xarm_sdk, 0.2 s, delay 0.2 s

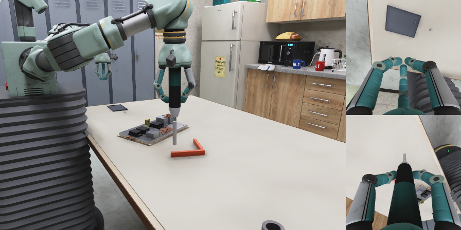R 355 -665 271, 6 4 -100, -40 91 1, 21, tips 0 -22 145, 21 16 145, -7 3 145. L 413 300 209, 0 0 -100, 67 -74 0, 7, tips 0 12 147, 10 -6 147, -10 -6 147. Base. Camera -10 -1282 421, 48 83 -27, 87 -50 1
right.set_servo_cartesian([355.0, -665.2, 270.6, 179.3, 4.4, -156.2])
right.set_gripper_position(125)
right.move_thumb(0.0, -21.6, 145.0)
right.move_index(20.7, 15.6, 145.4)
right.move_middle(-7.4, 2.8, 144.9)
left.set_servo_cartesian([412.7, 300.2, 208.7, -179.8, -0.1, 42.4])
left.set_gripper_position(45)
left.move_thumb(0.0, 12.0, 146.7)
left.move_index(9.7, -5.7, 146.5)
left.move_middle(-10.4, -5.7, 146.7)
base.move(0.0, 0.0, 0.0)

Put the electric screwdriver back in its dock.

right.set_servo_cartesian([354.9, -666.0, 271.1, 179.3, 4.3, -156.2])
right.set_gripper_position(35)
right.move_thumb(1.0, 6.5, 128.0)
right.move_index(-12.3, -10.4, 117.4)
right.move_middle(23.6, -12.2, 116.9)
left.set_servo_cartesian([412.5, 299.5, 208.9, -179.8, -0.1, 42.4])
left.set_gripper_position(47)
left.move_thumb(0.0, 11.7, 147.0)
left.move_index(10.0, -5.9, 146.7)
left.move_middle(-10.7, -6.0, 146.9)
base.move(-1.0, -95.8, 0.0)
